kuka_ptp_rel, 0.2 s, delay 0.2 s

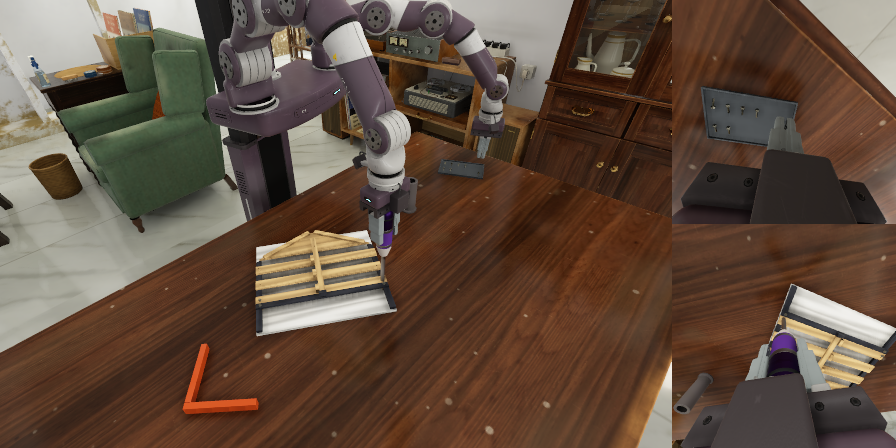R joints 16 43 24 76 -1 36 0, 509 -319 930, 2 -1 -100, -28 -96 0, 35. L joints 16 77 4 59 -2 41 87, 558 334 818, -1 2 -100, 98 19 0, 2. Torso joints 776. Base. Camera 753 -846 1423, -44 64 -63, 84 53 -5

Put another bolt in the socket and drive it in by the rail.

R: GRIP(0.0)
L: GRIP(0.0)
